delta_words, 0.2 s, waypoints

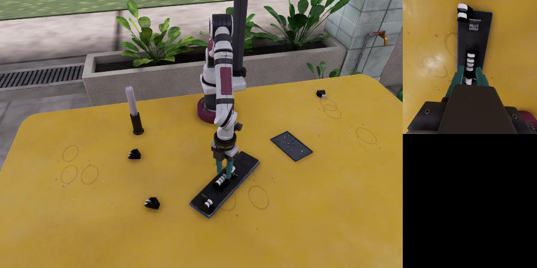R 61 780 647, 1 100 0, -77 1 64, 29. Camera 860, -2 68 73, 100 2 0

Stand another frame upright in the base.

R up 1 tipaway 0
